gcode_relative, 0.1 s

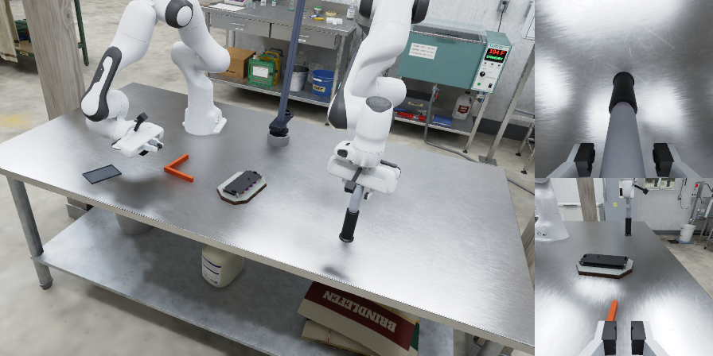R 485 -300 123, 0 99 -14, 100 0 1, 12. L 514 419 181, 1 0 -100, -17 -99 -1, 50. Camera 1554 472 842, -80 -26 -54, -36 93 8

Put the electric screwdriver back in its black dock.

T2 G91 G1 X0.0 Y0.0 Z0.0 A0.0 B0.0 C0.0 S57.9
